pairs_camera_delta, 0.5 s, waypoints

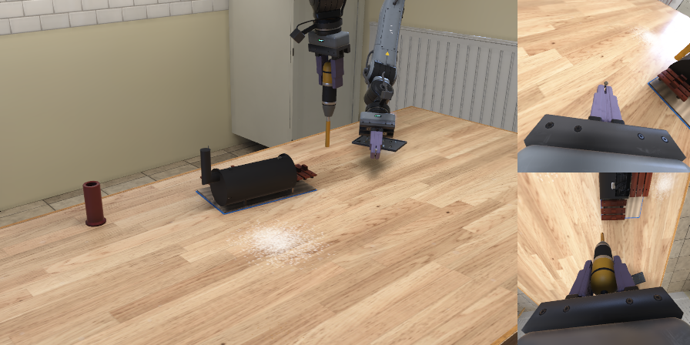R 178 -227 1498, 10 89 45, -64 -29 71, 36. L 315 -54 1635, -15 82 -55, -99 -9 14, 2. Base. Camera 647, -1 -93 -38

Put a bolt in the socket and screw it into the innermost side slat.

R: position x=+0 y=-1 z=+1 rotation rx=+0.2 ry=+0.2 rz=-0.5 grip=-36 | L: position x=-6 y=+17 z=-25 rotation rx=-3.4 ry=+1.1 rz=-0.9 grip=-2 | base forward=+0 left=+0 turn_left=+0.0
